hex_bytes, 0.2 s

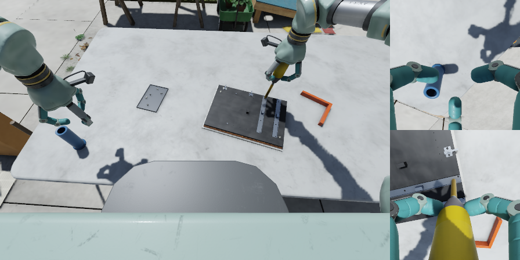R 315 455 511, 1 100 0, 89 -1 46, 28, tips 0 -24 131, 19 10 132, -19 9 132. L -345 416 292, 0 100 -1, 87 0 -49, 44, tips 0 30 133, 26 -15 133, -26 -15 133. Base. Head 0 59. Camera 1357, 0 86 52, 100 0 0

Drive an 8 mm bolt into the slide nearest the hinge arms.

8027FF852800800800E7E800800800800800800800800800800800800800800800B0D800800800800800800800800800800800800800800
